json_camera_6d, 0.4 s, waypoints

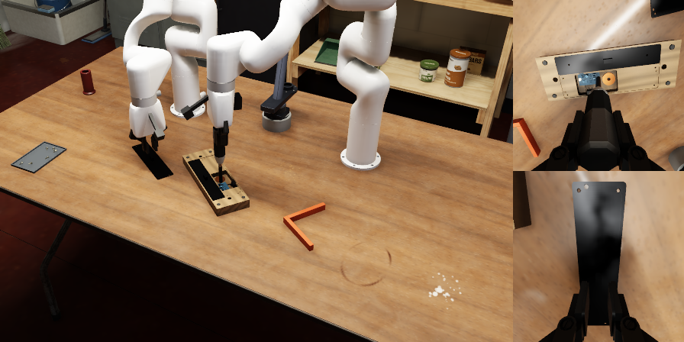R -332 -85 1808, 0 81 58, -85 30 -42, 20. L -101 -102 1621, -5 82 58, -31 -56 77, 30. Camera 1049, 0 -81 -58
{"right": {"position": [-0.332, -0.085, 1.808], "rotation": [0.520, 0.494, -0.697, -0.854, 0.305, -0.422], "gripper": 0.020}, "left": {"position": [-0.101, -0.102, 1.621], "rotation": [-0.949, 0.145, -0.281, -0.312, -0.561, 0.767], "gripper": 0.030}}

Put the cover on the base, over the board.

{"right": {"position": [-0.332, -0.062, 1.824], "rotation": [0.520, 0.494, -0.697, -0.854, 0.304, -0.421], "gripper": 0.020}, "left": {"position": [-0.098, -0.096, 1.626], "rotation": [-0.946, 0.148, -0.289, -0.321, -0.559, 0.764], "gripper": 0.000}}
